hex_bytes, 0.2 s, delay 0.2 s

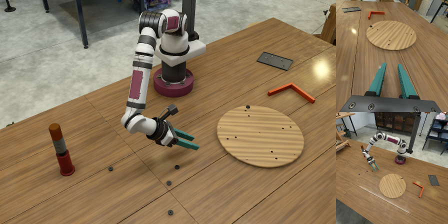R 85 804 749, 74 62 25, 32 -1 -95, 32. Camera 867, 0 67 75, 100 -1 0

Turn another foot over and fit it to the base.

7038A174174591786A989
